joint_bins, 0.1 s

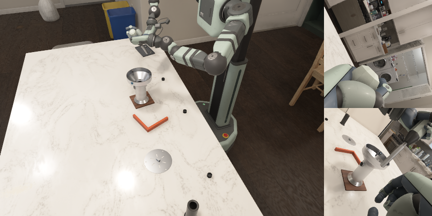R joints 131 33 11 132 -21 14 -70, 409 -93 955, 3 28 -96, 67 71 23, 3, tips 14 28 90, 15 51 91, 5 37 62, -8 34 56. L joints 68 45 86 117 -33 30 2, 552 16 1137, 34 -84 42, -91 -19 37, 0, tips 31 -52 87, 17 -30 65, 5 -27 61, -7 -24 58. Torso joints 768. Base. Camera 732 1052 1613, -23 -68 -70, -95 32 -1

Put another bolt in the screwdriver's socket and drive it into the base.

126 132 119 116 124 101 105 11 128 128 128 128 128 128 128 128 128 128 128 128 124 113 131 122 127 147 139 0 128 128 128 128 128 128 128 128 128 128 128 128 128 128 128 128
